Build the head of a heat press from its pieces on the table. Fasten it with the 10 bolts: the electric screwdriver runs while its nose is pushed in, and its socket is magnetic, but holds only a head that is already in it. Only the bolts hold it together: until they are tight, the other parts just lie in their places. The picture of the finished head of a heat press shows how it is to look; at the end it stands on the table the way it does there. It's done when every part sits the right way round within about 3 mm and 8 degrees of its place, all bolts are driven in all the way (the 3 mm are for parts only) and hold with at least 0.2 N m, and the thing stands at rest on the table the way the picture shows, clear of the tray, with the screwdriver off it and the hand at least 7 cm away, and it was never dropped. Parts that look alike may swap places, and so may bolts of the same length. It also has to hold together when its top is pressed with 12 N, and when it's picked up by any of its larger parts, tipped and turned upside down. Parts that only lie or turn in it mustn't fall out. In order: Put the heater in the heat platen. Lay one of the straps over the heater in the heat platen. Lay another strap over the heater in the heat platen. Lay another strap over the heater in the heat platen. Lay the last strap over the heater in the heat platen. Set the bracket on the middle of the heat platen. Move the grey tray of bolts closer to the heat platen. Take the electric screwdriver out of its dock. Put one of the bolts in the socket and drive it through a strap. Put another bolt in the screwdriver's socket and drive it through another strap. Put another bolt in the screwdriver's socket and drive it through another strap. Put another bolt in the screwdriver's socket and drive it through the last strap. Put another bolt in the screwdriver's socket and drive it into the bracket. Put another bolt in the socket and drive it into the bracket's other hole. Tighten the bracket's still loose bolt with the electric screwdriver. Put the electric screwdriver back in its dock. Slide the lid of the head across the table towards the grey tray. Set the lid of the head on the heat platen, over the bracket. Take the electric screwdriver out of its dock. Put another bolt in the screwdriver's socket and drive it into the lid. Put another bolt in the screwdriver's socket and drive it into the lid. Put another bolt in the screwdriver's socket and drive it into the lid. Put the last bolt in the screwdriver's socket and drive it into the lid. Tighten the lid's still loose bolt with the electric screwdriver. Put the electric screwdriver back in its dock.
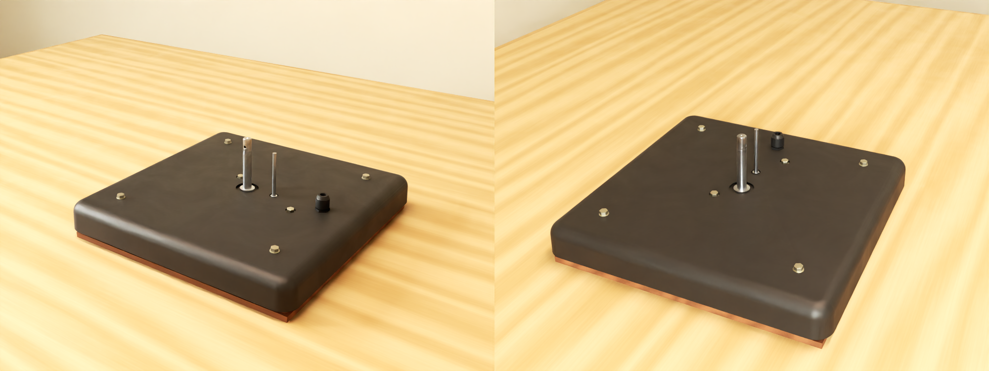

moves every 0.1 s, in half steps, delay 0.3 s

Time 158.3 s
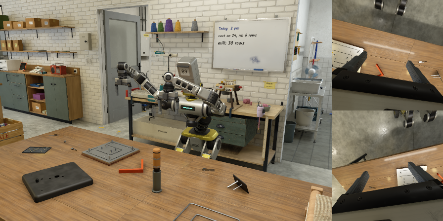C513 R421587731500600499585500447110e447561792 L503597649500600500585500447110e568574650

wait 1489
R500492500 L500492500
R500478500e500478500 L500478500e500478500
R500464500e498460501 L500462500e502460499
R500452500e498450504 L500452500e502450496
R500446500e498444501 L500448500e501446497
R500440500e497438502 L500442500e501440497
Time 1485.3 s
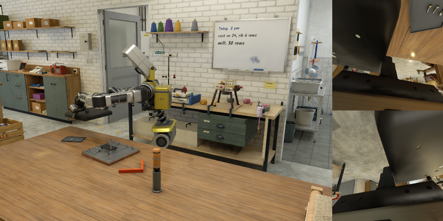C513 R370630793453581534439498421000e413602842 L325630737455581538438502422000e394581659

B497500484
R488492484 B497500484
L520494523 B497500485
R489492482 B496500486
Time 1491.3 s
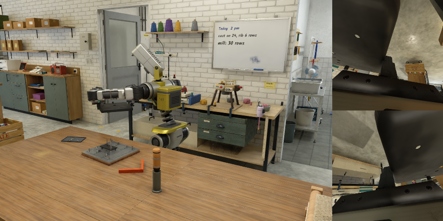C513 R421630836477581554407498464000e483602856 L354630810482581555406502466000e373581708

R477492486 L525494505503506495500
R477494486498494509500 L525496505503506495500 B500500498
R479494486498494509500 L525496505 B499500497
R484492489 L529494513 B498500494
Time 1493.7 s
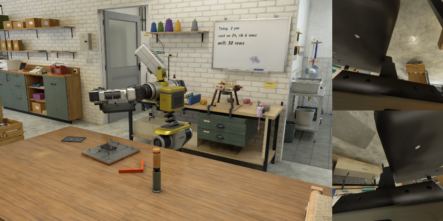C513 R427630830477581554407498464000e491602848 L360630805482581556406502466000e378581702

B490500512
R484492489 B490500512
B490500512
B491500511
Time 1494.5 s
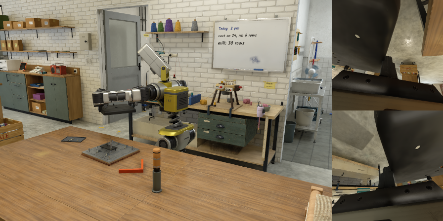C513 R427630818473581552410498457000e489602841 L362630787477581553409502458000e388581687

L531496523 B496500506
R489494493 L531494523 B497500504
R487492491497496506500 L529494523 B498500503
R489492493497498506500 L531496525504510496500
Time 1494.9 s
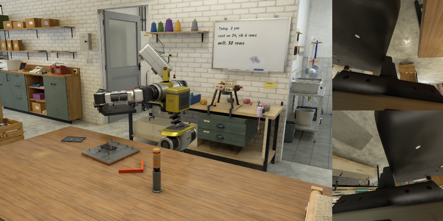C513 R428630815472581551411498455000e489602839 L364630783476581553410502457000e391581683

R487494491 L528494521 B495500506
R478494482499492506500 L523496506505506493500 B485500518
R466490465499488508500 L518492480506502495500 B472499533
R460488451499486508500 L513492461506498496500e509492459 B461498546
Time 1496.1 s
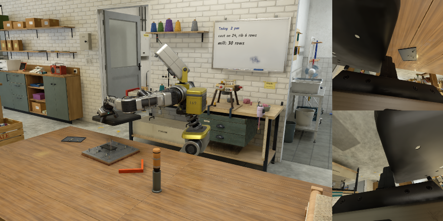C513 R434630757454581536436498423000e485602803 L388630702457581540435502424000e452580621

R498494518494504504500 L507496575505516498500 B475499531
R501494526494506504500 L501496584506518496500 B487500516
R501494529494506504500 L502496590506520496500 B499500508
R497494516 L505498574505516498500 B510500515
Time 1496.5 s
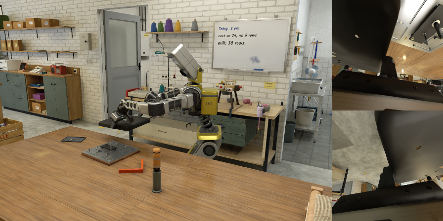C513 R449630735449581528449498414000e491601788 L412629673451581532447502415000e488581603

R492496488 L513498536505508498500 B519501531
R487494455495490506500 L520498494508502497500 B526501547
R486492438495484506500 L526498473508498497500e530494470 B532502558
R489492440495484504500 L530496478505498498500 B535502564
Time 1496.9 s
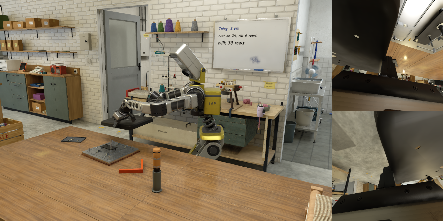C513 R451630738449581529448498415000e491602791 L412629678452581533446502416000e488581606

R492494451493488503500 L526494492505500499500 B536502566
R496492463492490504500 L519496511 B535502564
R498490476 L508496529 B531502556
R499492492495498503500 L497496544507510501500 B524501544
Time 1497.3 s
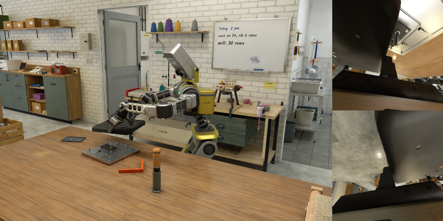C513 R433630712444581517468498405000e464601773 L410629644446581521466502406000e499580591

R498492509493502505500 L486494563507516501500 B516501530
R496492521492506503500 L475492578506520500500 B507501514
R494492528492508503500 L468494586506520500500
R496492527493506504500e497496528 L473494583506518500500
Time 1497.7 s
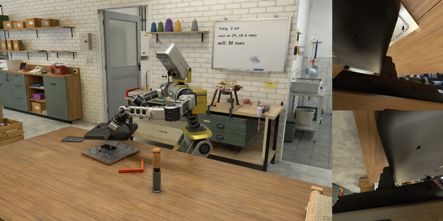C513 R421630689442581507486498401000e440601755 L410630618443581511484502401000e507581582

R496492513494502503500 L484494566507516501500e469498517
R497492494 L496494547
R499492484 L503494537
L504496535
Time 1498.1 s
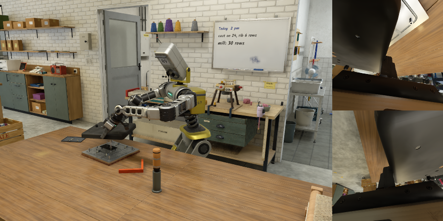C513 R419630695442581510480498402000e437602758 L404630625443581514478502402000e500582585

hold
R499494482492496503500
hold
hold
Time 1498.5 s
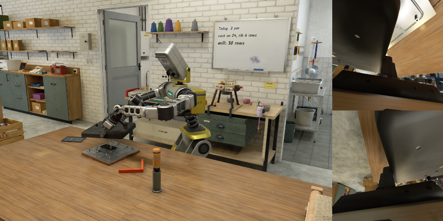C513 R418630697442581511479498402000e437601760 L403630627444581515477502403000e498581586

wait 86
R500492480
hold
hold
hold
hold
hold
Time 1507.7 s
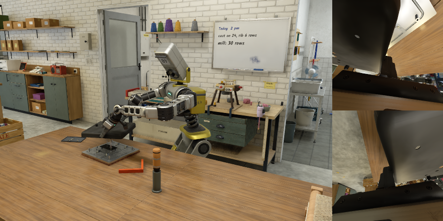C513 R418630697442581511478498402000e437601760 L403630627443581515477502403000e498581586

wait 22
R504492473494498503500e494488483 L501494527506512500500
R516492459494506503500e489466460 L494494517506520500500
R524492445493514504500e487450442 L490496510507526499500
R530494436493518504500e492444426 L489496506507530499500
R530494434493518504500e497448421 L487498504507532499500
R529492432493518504500e507454419 L487498504507532499500
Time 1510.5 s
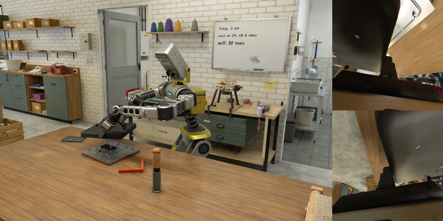C513 R421630694443581515473498404000e436598757 L401629625444581518471502404000e498581586

R527492431493520504500e513460419 L490498504507532499500
R527492431491520506500e520464421 L491498506504532499500
R524496431493518504500e524470425 L493506507506530497500
R519502436493516504500e527464431 L491506508506528497500
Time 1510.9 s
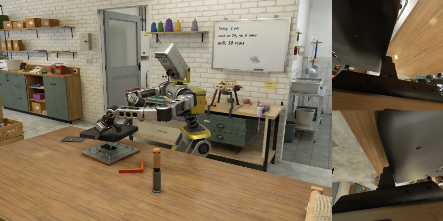C513 R428630683447581524457499410000e436588741 L397629618449581529454503411000e496582587

R512516449493512504500e524474448 L499522516506524497500
R499526467e516480470 L503532523506516497500
R494536480e507488484 L510544527e494526508
R490534484494498506500 L511542528
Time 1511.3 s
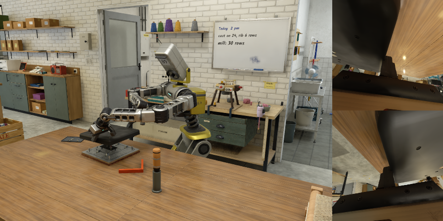C513 R435632672452581532443498418000e441582725 L393631613454581536441502420000e492585590

R489520486e503500494 L511530528
R487502487 L511510528
hold
hold
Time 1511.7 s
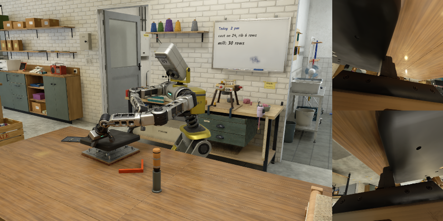C513 R436640670452581533441499419000e443581720 L393639613455581537439502421000e490589592

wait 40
R489494486494496506500
hold
hold
R487492487
hold
hold
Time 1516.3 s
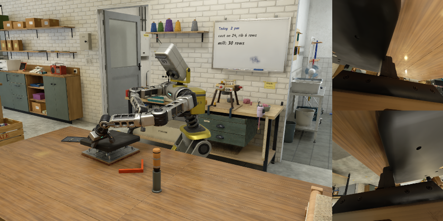C513 R436641670452581533441498419000e443581720 L393640613454581537439502421000e490589592

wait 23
L510502530
R489496489497498508500 L508506531507510499500
R487500490499498510500 L507510535508510500500
R487506490 L507516535510510499500
R487512490497498506500 L508520534
R489516489 L510524530
R489518486 L511526528
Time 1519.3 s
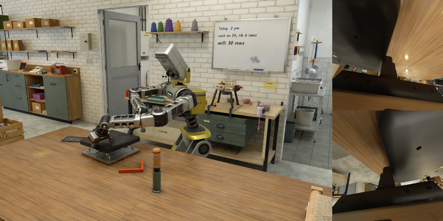C513 R436642671451580534441498419000e444581719 L393641614453580538438502421000e490590592

R489520486 L511528528
R489520486 L510528530
R489520486 L510528530
R489520486 L511528528e497510508
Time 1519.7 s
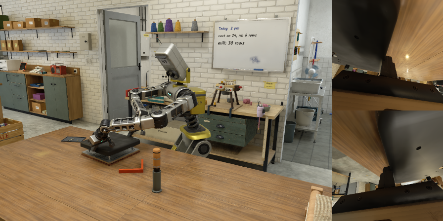C513 R436647671451580536440499420000e444584719 L392646614453579540438503422000e490593593

R487518487 L511528528
R487516487 L511526528
R489508486 L510516530
R489498486 L508506528
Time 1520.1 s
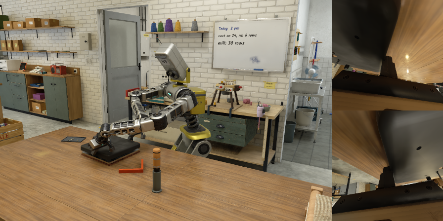C513 R436653671451580536440499420000e445587718 L392652614453579540438503422000e489596595

hold
hold
hold
hold
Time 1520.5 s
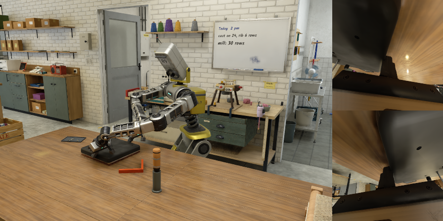C513 R436656671451580536440499420000e446589718 L392656614453579540438503422000e488597596

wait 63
R490496487496496507500 L513502527
R490500487496494507500 L515506527506506497500
R487504487 L515510527
R487504487 L513512527
R487502487 L511510528
R489498486
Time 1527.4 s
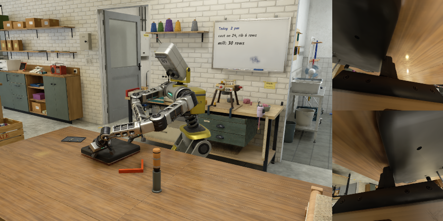C513 R436657671451579535441499420000e446590718 L392656614453579540438503422000e489598595

hold
hold
hold
hold
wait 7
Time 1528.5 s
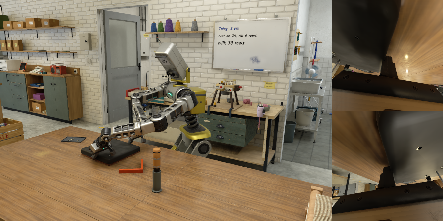C513 R436658671450579535441499419000e446591718 L393657614453579539438502421000e489598596

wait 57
R490498490 L508504523506506497500
R493498493497498503500 L506502517503504497500
R497498497499498501500 L504500510501502499500
R500500500500498500500 L501498504500502500500
R501500504 L499498499
R504498507 L496498496
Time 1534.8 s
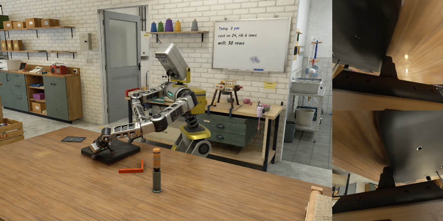C513 R436658671450579536441499420000e446591718 L392657614452579539439502421000e489598595

R507498510 L493498493
R508500509 L493498490
hold
R501500501 L499500499
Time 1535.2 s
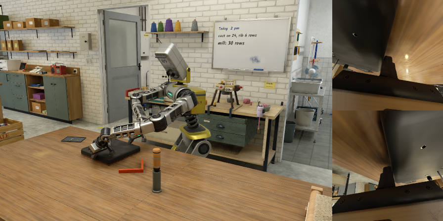C513 R437658672450579535441499419000e446591718 L392657614453579539438502421000e489598596

hold
hold
hold
hold
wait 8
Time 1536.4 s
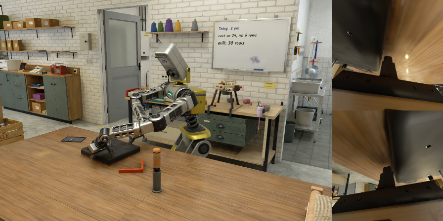C513 R438658673450579535441499419000e445591719 L391657612453579540438502422000e487598597

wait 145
R500496500 L499492499
R501484501e497484500 L499474499
R501470501 L499454499
R503456503 L499438496
R503448503 L501428493500498500500
R501446501e491464506 L507424487500496497500e513458479
R500450503e494456503 L516422482501492496514
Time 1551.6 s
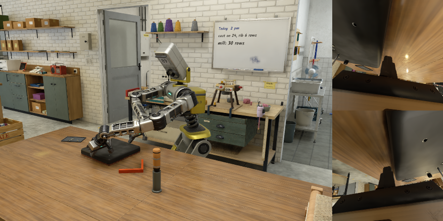C513 R438654673450579535441498419000e445588719 L391651612453579539438502421000e488595596

R500460503e496460501 L528418475501486493508
R501474501 L538416468500482492500
L543418463501482490500e538456473
R500496500 L543416461501482490507
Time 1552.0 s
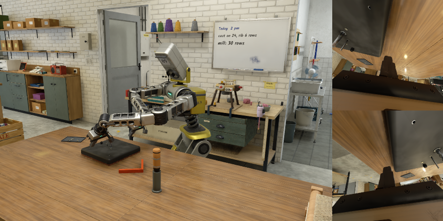C513 R438643674450579535441498419000e443580721 L392635609452579538441503419012e491587591

R501502501 L545418463500482489500
L548418461500482489510
L550416459501480490500
L554426455501476487507
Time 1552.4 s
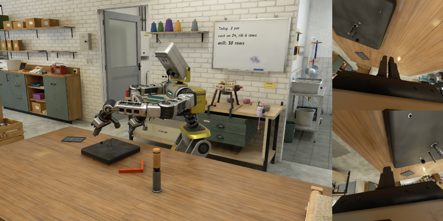C513 R439639674450579535441498419000e443576720 L402616602453582532453507412007e499577585

L562444446500474486500
L571462441501470484507
L575480437503468483500
L575492437500468483507e548490489
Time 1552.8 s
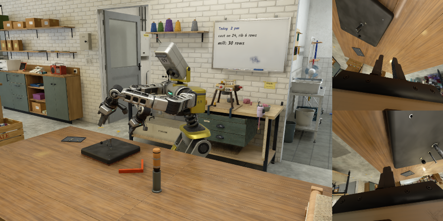C513 R439639674450579535441499419000e443576720 L413598592456586525469511405024e507570581

L575498437500468483500
L577498438501468482507
L577500438501468482500
L577502438500468483507
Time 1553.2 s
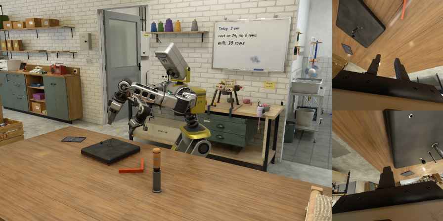C513 R439639674450579535441499419000e443577720 L427593580461590516491514401039e518568578

L579502438500468483500
L579504438500468483505
L578506439500466483500
L578510439501466482500
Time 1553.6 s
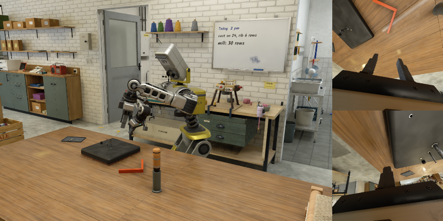C513 R439639674450579535441499419000e443577721 L447593565471595507521514403052e527568576

L577516438501468482500e527500499
L577520438500468483500
L581526439500468483500
L579532441500470483500
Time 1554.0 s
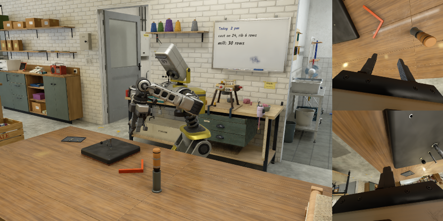C513 R439639674450579535441499419000e443577721 L464594551482598502547510412057e534570576

L567536448500474486500
L547544462500480489500
L523556483500490494500
L506562497
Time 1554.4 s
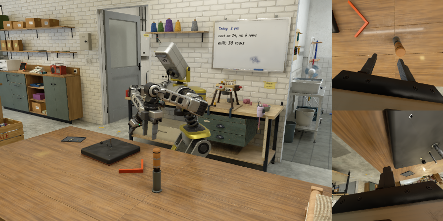C513 R439639674450579535441499419000e443576720 L482600537495600500567504426057e540571576

L501554501
L499536501
L499516501
L500504500
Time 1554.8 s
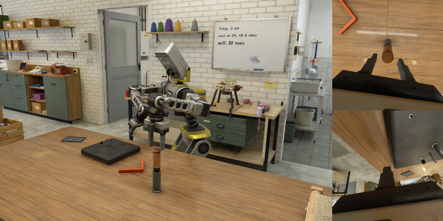C513 R439639674450579535441499419000e443576720 L488611533500600500574500433057e543573576

hold
hold
hold
hold
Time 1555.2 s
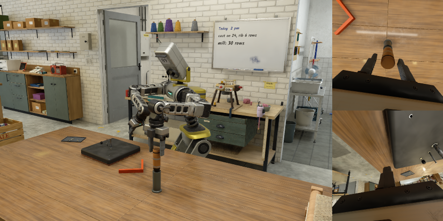C513 R439639674450579535441499419000e443576720 L488616533500600500574500433057e545574576

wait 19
L500500500500500500496
L500510500
L500526500500498500495
L501538499
L501544499500500500500
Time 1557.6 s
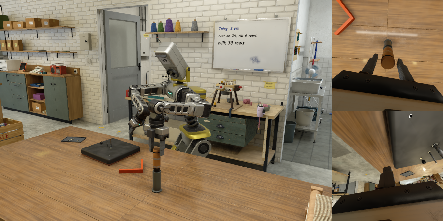C513 R439639674450579535441499419000e443576720 L488617533500600500574500433053e545574576

L501546499
L500544500
L500534500
L501522501500500500503
